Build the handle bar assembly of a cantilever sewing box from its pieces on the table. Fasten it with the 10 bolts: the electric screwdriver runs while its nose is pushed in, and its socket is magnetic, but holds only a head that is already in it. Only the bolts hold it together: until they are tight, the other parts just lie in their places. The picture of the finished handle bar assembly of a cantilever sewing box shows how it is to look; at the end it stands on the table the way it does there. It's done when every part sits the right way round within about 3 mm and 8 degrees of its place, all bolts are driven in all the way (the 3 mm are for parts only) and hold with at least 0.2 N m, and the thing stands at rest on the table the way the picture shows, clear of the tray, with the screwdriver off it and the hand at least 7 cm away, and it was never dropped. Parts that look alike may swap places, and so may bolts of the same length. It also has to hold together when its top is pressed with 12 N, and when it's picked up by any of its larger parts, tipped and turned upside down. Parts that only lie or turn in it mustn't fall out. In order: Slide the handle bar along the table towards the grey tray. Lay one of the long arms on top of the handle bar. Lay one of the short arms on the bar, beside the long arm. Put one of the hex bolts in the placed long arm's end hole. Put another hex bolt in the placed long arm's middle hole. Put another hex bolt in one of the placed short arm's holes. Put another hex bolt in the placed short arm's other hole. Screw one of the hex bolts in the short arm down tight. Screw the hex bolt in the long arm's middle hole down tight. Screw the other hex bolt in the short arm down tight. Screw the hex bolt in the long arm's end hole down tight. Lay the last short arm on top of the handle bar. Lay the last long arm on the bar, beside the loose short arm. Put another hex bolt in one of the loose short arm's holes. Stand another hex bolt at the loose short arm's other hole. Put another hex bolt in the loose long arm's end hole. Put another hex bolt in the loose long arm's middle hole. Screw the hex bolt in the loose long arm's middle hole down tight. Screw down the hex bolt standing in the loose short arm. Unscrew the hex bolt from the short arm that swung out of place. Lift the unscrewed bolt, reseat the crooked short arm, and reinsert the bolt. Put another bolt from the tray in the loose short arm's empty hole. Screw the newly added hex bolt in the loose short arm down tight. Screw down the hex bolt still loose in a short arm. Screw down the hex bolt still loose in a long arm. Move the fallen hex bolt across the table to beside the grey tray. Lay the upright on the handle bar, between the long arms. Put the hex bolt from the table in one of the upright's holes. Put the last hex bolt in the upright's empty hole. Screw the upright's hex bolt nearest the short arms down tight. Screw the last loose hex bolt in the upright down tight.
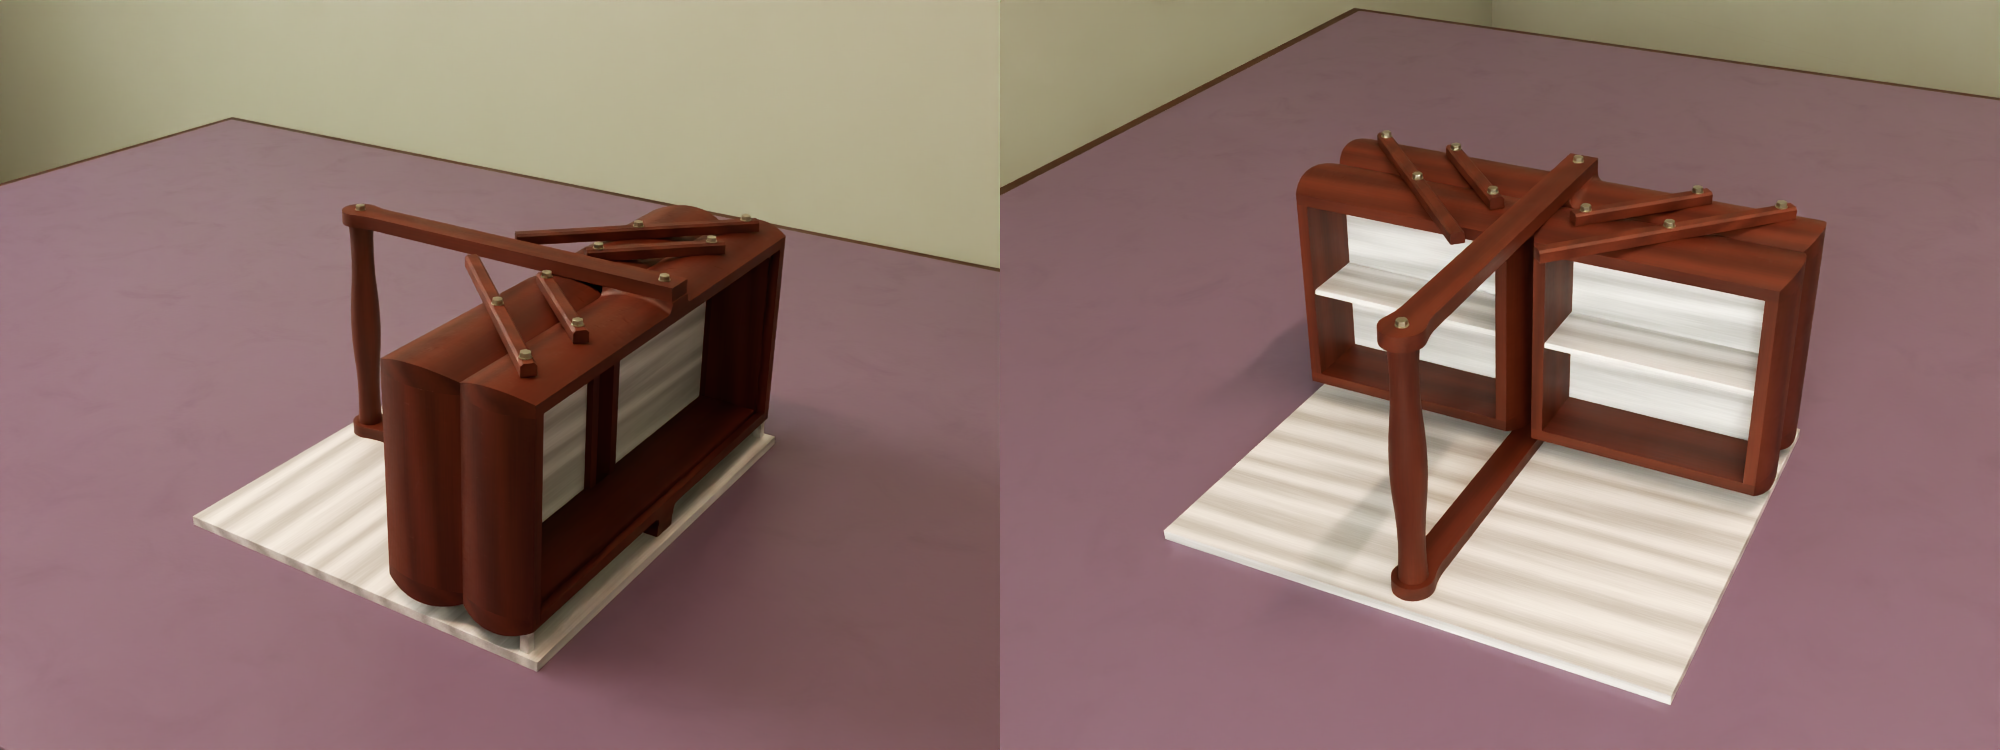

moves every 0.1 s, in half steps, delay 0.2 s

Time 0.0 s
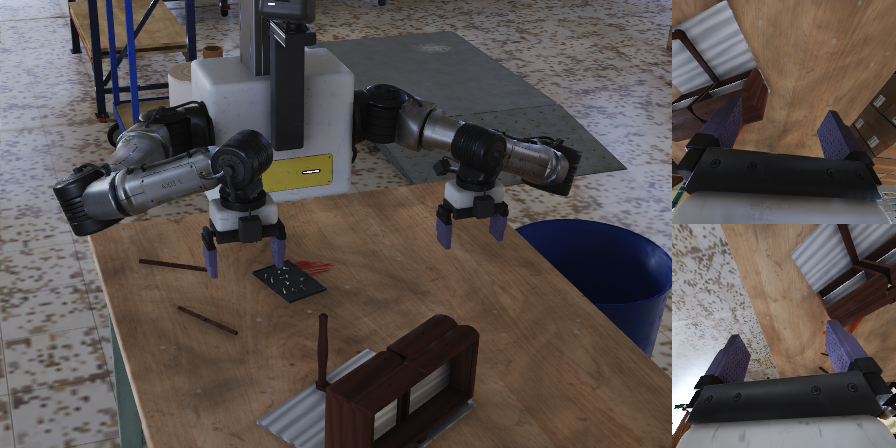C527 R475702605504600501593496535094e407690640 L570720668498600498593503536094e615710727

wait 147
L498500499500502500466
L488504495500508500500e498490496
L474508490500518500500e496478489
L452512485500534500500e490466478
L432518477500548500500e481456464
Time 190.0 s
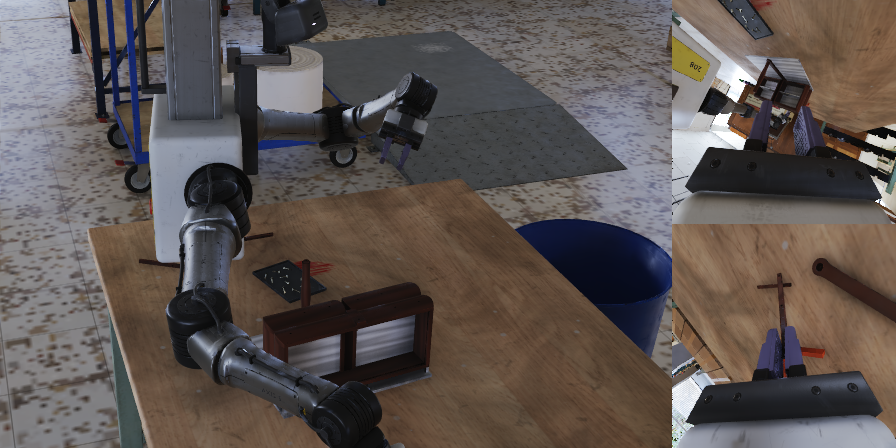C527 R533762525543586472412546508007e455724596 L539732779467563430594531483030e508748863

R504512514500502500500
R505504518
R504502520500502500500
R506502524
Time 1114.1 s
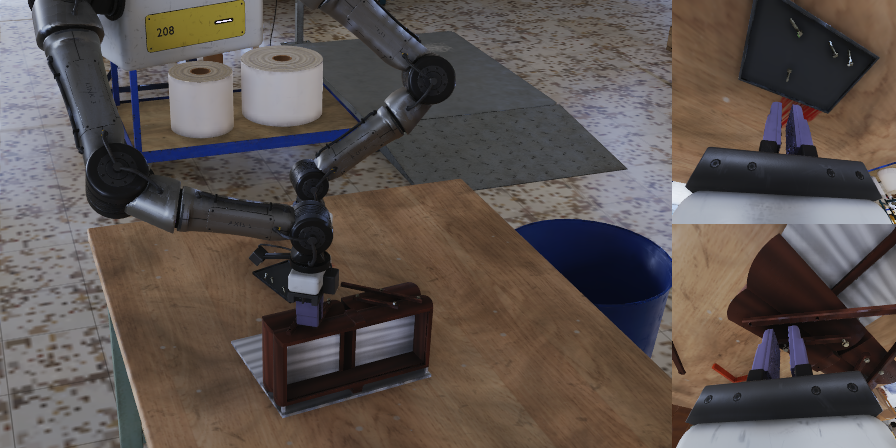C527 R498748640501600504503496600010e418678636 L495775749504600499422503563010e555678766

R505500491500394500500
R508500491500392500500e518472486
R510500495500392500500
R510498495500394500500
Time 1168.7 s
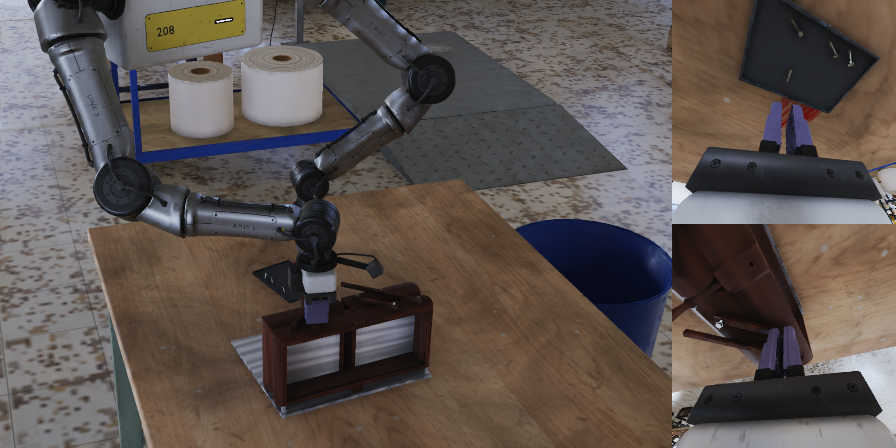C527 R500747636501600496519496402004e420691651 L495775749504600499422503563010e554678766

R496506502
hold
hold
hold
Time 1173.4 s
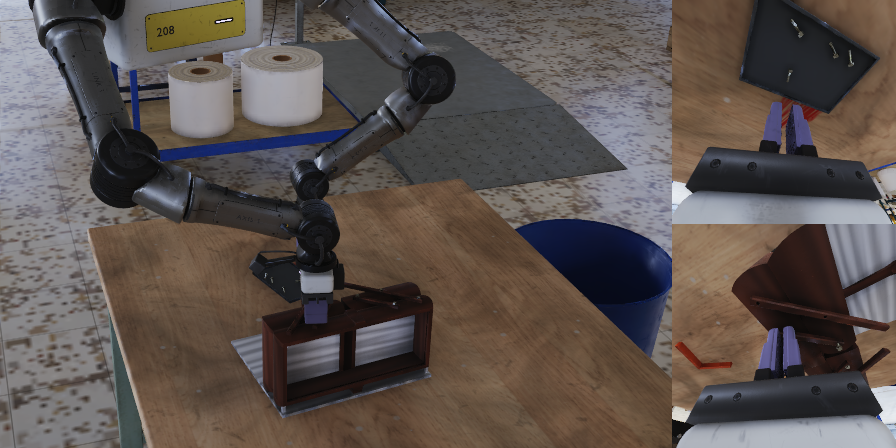C527 R501747640501600505487496599004e423672634 L495775749504600499422503563010e554678766

hold
R497506500499486502500
R497506500499460502500e505488494
R497506500500440500500
R497506500500432500500
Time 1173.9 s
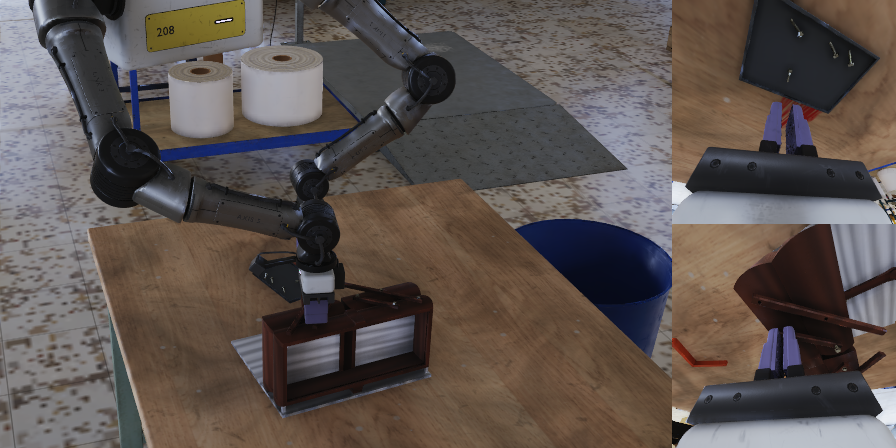C527 R501747640500600504474496596004e423671633 L495775749504600499422503563010e554678766

R497504500500430500500
R496504502499432502500
R496504502499432502500
R499504502502430501500
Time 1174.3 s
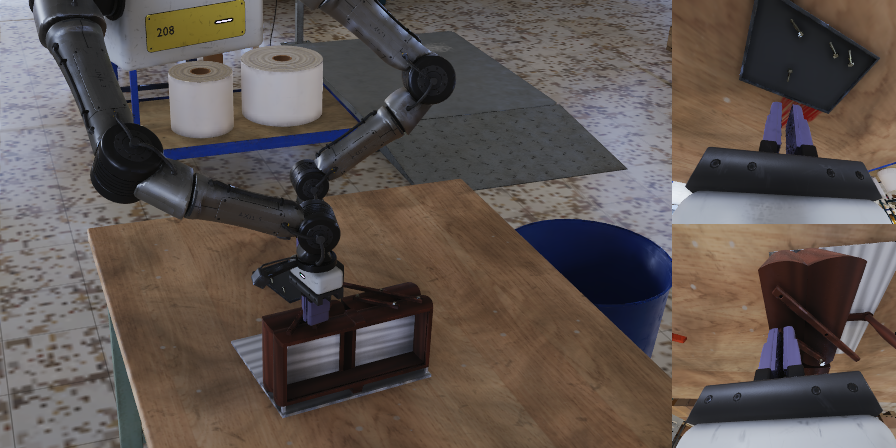C527 R500747640499600504434496575004e424669632 L495775749504600499422503563010e555678766

R499504502502444501500
R499504502500472500500
hold
hold
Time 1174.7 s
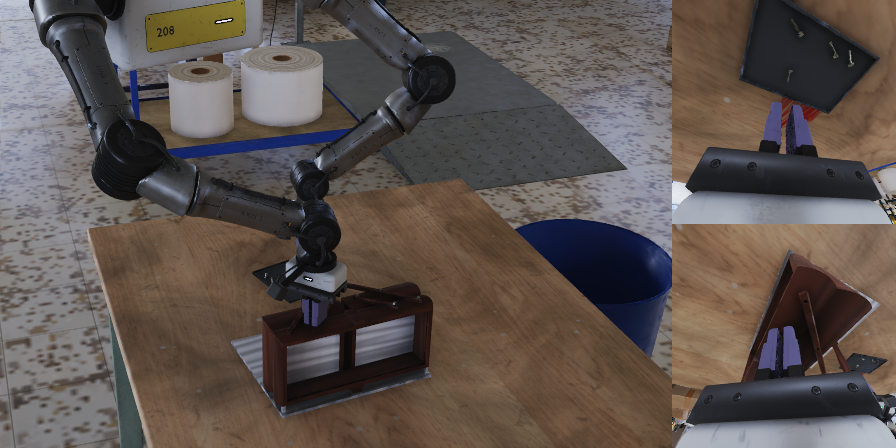C527 R499747640497600502408496540004e425667631 L495775749504600499422503563010e555678766

hold
R499504502500498500500
R499504502500478500500e505492497
R499504502500450500500
R499504502500436500500
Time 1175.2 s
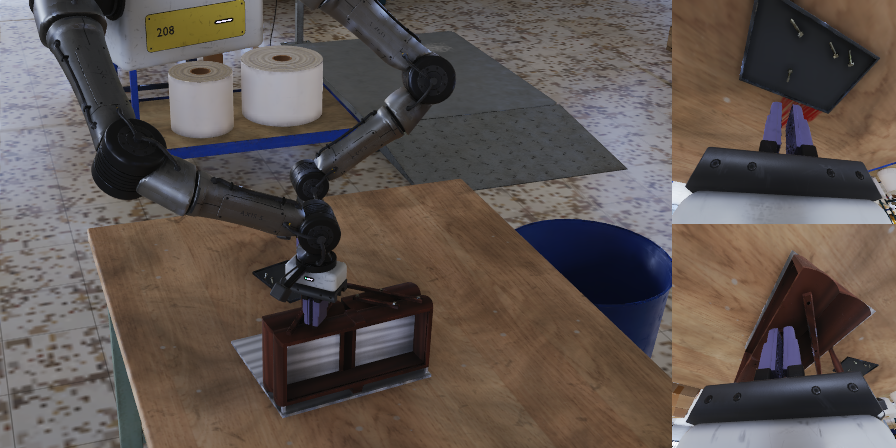C527 R499747640497600502407496537004e426666631 L495775749504600499422503563010e555678766

R497504500500432500500
R497504500502432501500
R497504500499432502500
R496504502499432502500
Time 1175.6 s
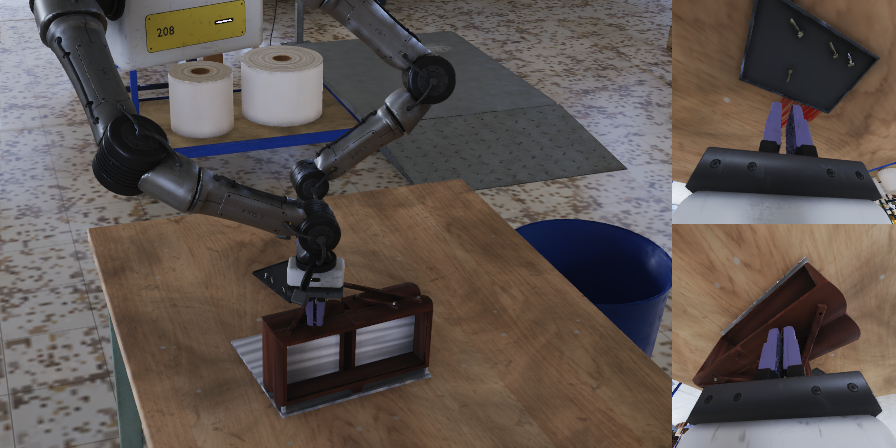C527 R498747639497600501401497490004e427664630 L495775749504600499422503563010e555678766

R496504502500434500500e508488497
R496504502502454501500
hold
hold
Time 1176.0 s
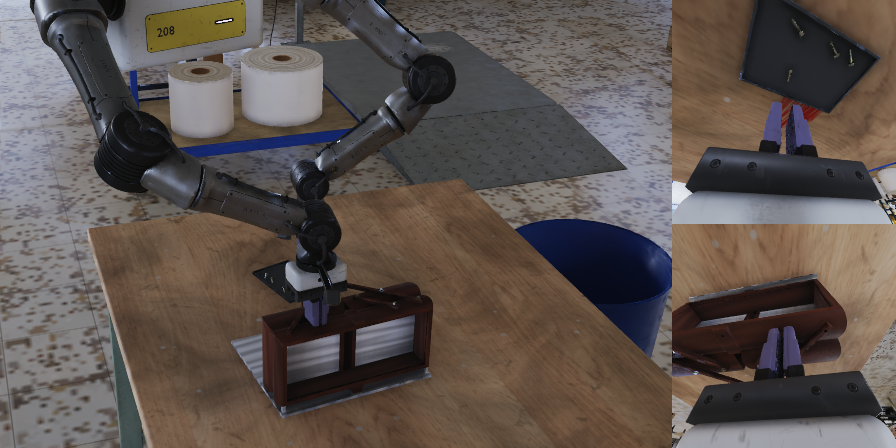C527 R498747638497600499418497443004e428662629 L495775749504600499422503563010e555678766

hold
hold
R496504502499488502500
R496504502499460502500
R496504502502440501500
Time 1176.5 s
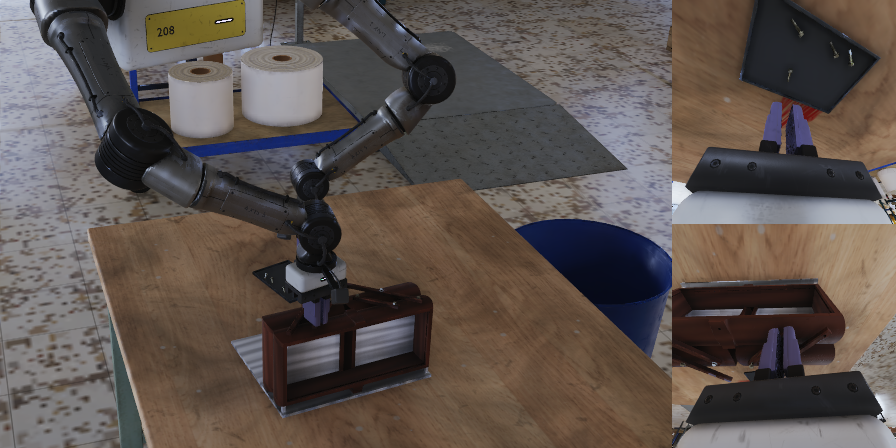C527 R498747638497600498419497441004e428662629 L495775749504600499422503563010e555678766

R496504502502434501500
R496504502500432500500
R496504502499432502500
R496504502500432503500e508488499
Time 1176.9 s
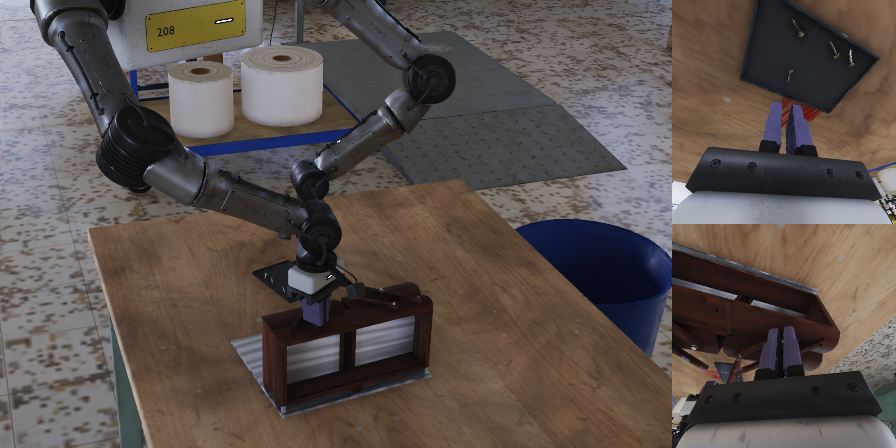C527 R499747637499600496458496409004e429660629 L495775749504600499422503563010e555678766

R497504500502432501500
R497504500500444500500
R497504500500472500500
hold
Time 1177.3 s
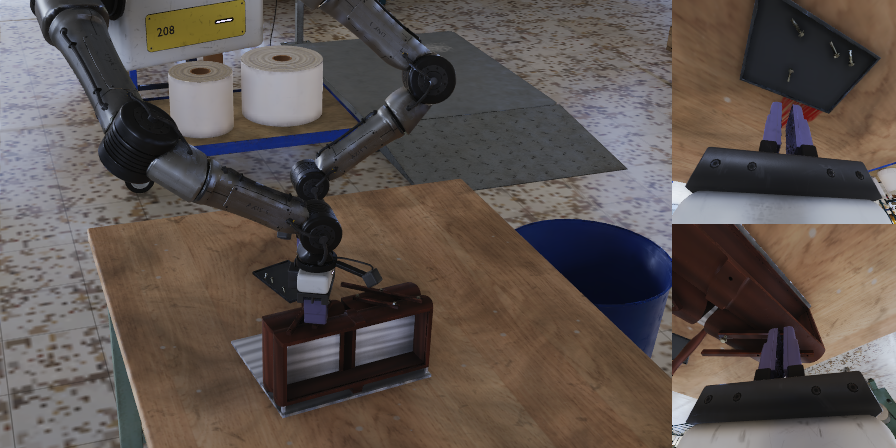C527 R499747637500600496504496400004e430658629 L495775749504600499422503563010e554678766

hold
R496504499499500502500
hold
hold
hold
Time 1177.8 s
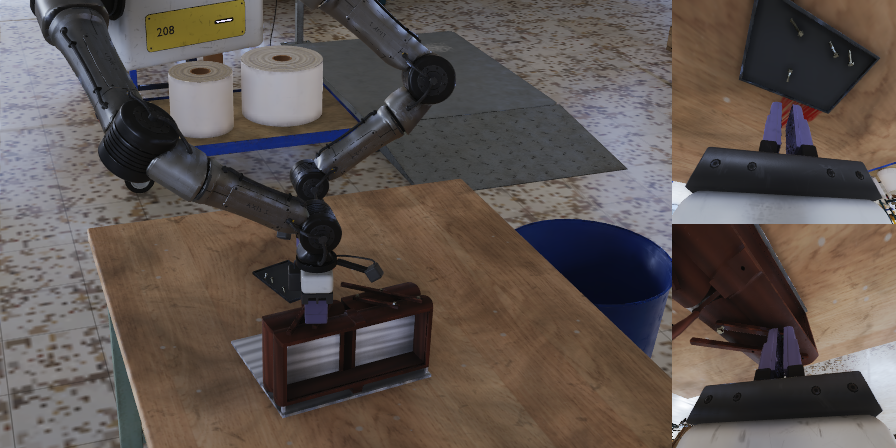C527 R499747637500600496508496400004e430658629 L495775749504600499422503563010e554678766

hold
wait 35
R496504499500518500500
R496506499500546500500
R496506499500564503500
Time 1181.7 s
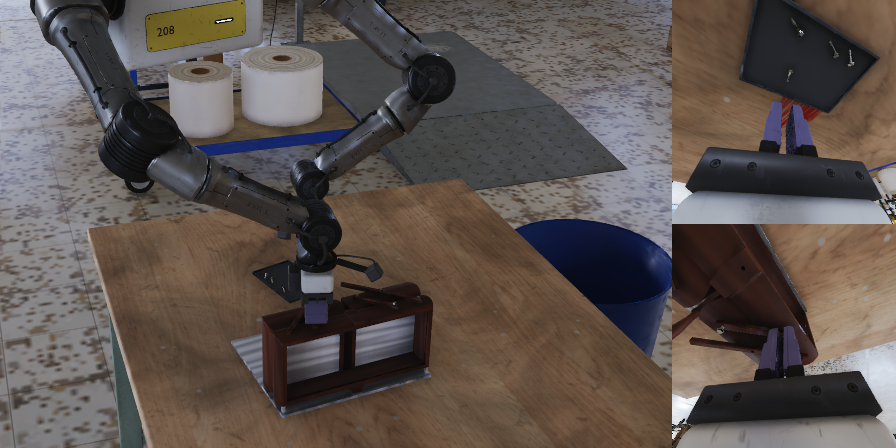C527 R499747637500600496503496400004e430658628 L495775749504600499422503563010e554678766

R496506499500570503500
R496506499500570500500e497506503
R494506500500570500500
R494506500499570502500
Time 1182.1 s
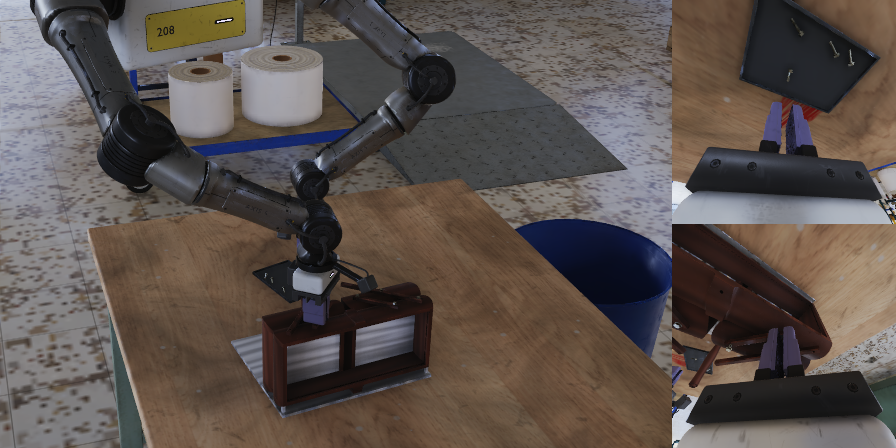C527 R499747637498600497456496410004e429660629 L495775749504600499422503563010e554678766

R494506500500570503500
R494506500502570501500
R494506500502570501500
R496506502499552502500
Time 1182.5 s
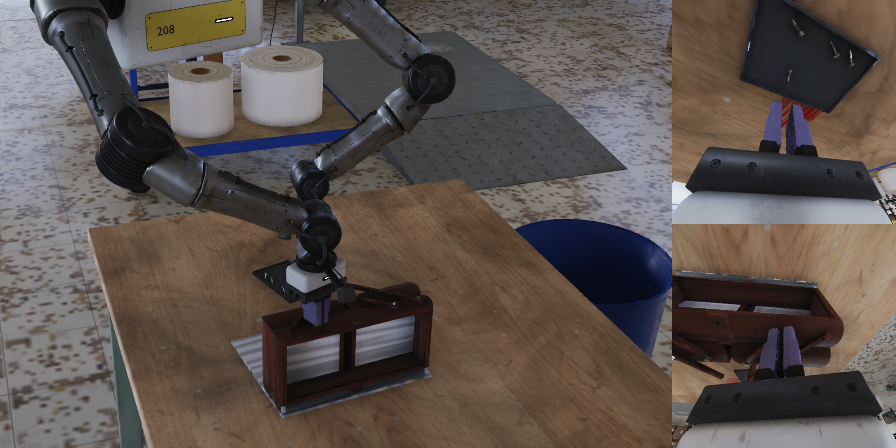C527 R498747638497600499414497449004e428662630 L495775749504600499422503563010e554678766

R496506502499524502500
hold
R496506502502502501500
hold
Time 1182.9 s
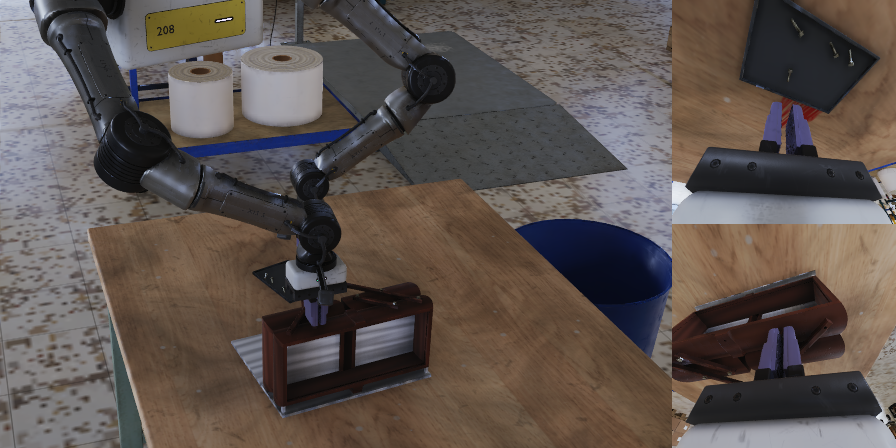C527 R498747639496600499407496464004e427663630 L495775749504600499422503563010e554678765

hold
R496506502500504500500
R496504502500524500500e501500498
R496504502502550501500
R496504502502566501500
R496504502500570503500
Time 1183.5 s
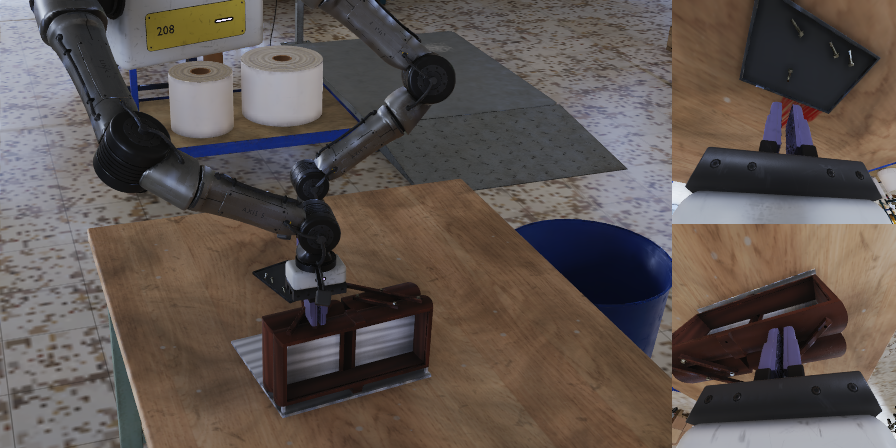C527 R498747639497600500402497481004e427664630 L495775749504600499422503563010e554678766

R496504502500570503500
R496504502502570501500
R496504502500570500500e495510503
R496506502500570500500
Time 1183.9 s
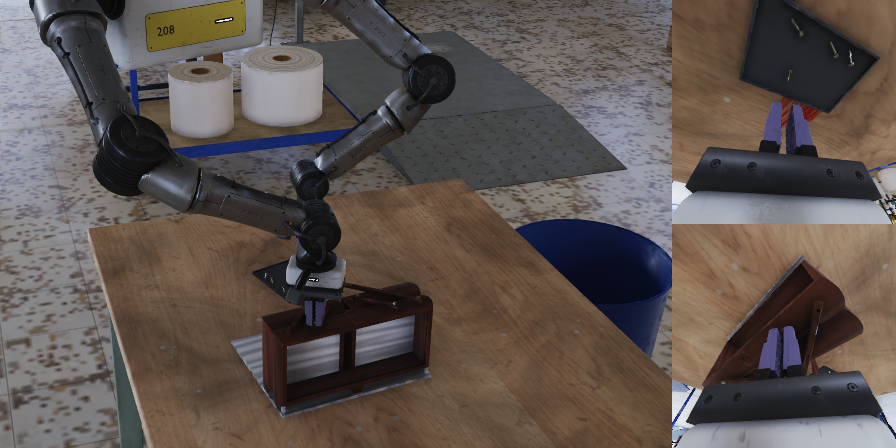C527 R499747640497600502405496532004e425666631 L495775749504600499422503563010e554678766

R497506500502570501500
R497506500502568501500
R497506500499548502500
hold
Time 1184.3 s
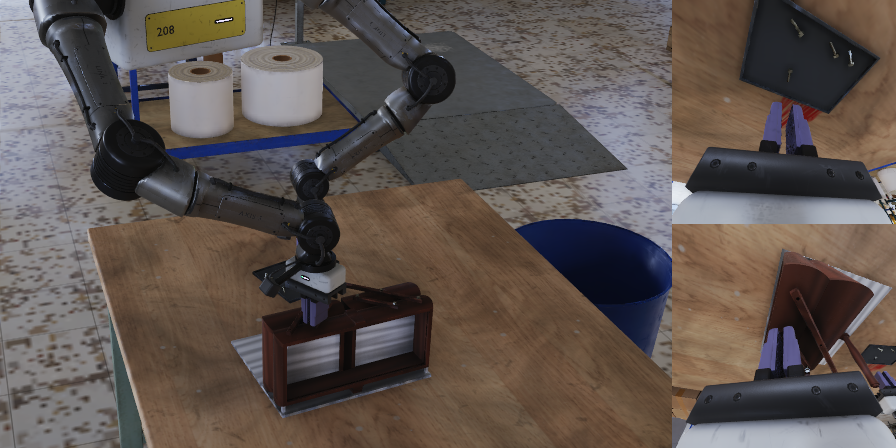C527 R500747640498600504432496574004e424669632 L495775749504600499422503563010e554678766

hold
hold
hold
R496506499500514500500
R496506499500542500500
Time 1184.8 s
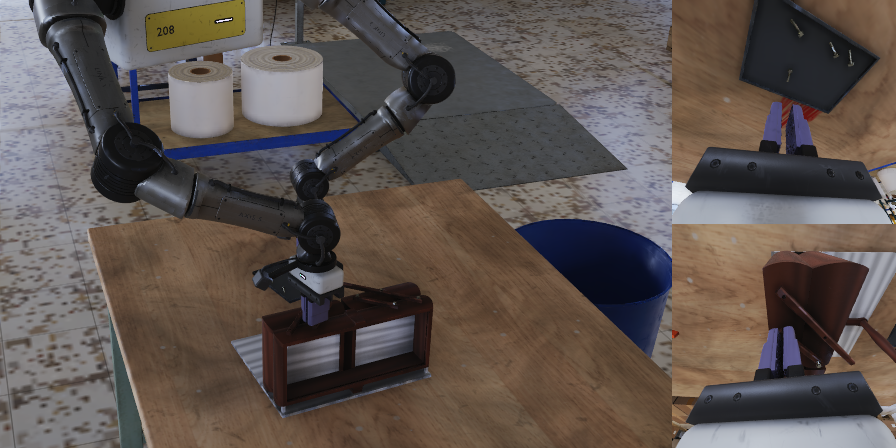C527 R500747640498600504439496579004e424669632 L495775749504600499422503563010e554678766

R497506500502562501500e497508503
R497506500502568501500
R497506500500570500500
R497506500500570500500
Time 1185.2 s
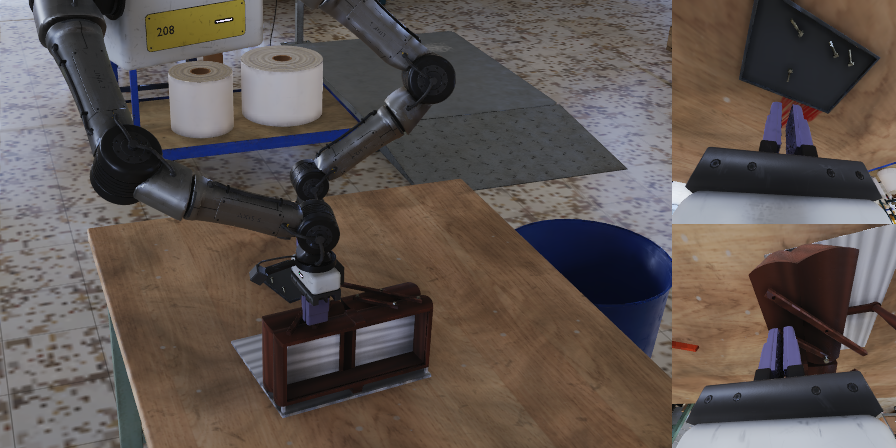C527 R501747640500600505473495596004e423671633 L495776749504600499422503563010e555678766

R497506500500570500500
R497506500499570502500
R497504500500570503500
R497504500502570501500
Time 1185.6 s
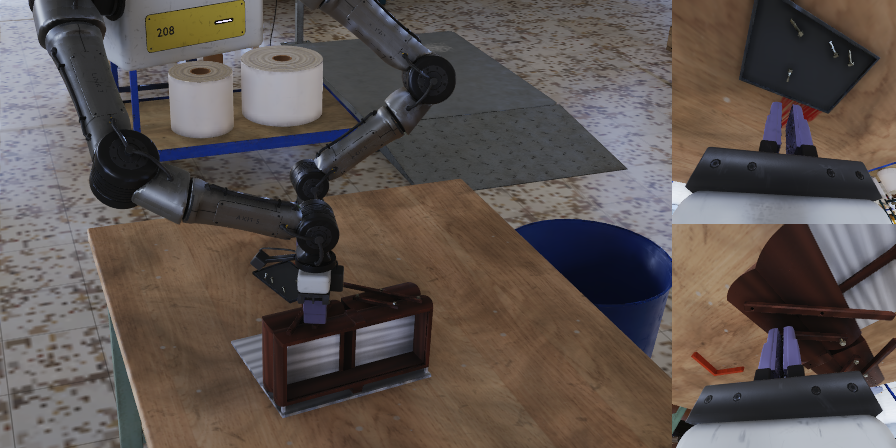C527 R501747640502600504518496598004e422674635 L495775749504600499422503563010e555678766

R497504500500558500500e498508506
R497504500500530500500
hold
hold
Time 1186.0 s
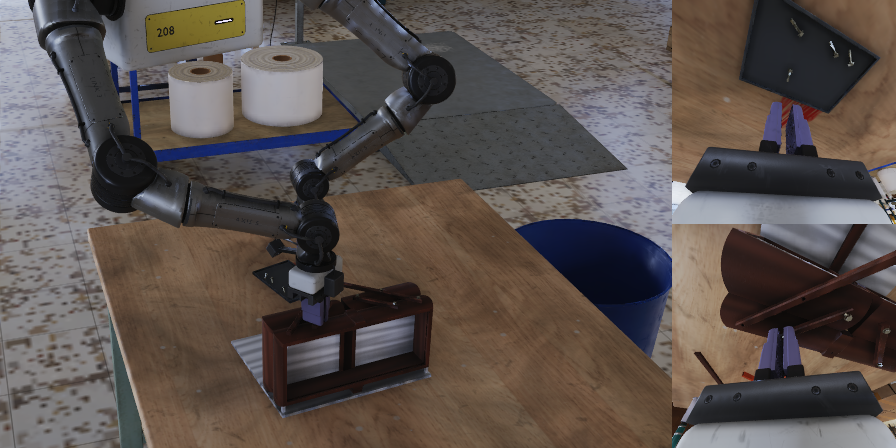C527 R502747639504600503558495581004e422676636 L495775749504600499422503563010e555678766

hold
R497504500500504500500
R498504499500528500500
R497504497500554500500
R497504497499566502500
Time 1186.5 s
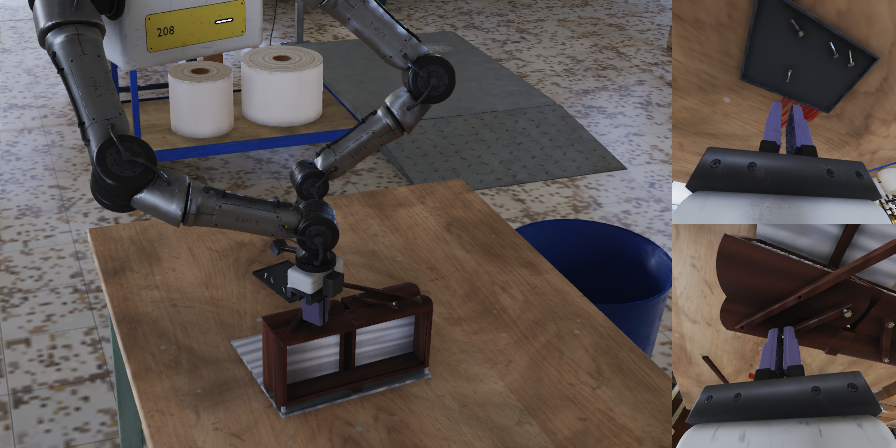C527 R502747639504600503561495579004e421676636 L495775749504600499422503563010e555678766

R497504497499570502500
R497504497500570500500
R497504497500570500500e496512510
R497504497500570500500
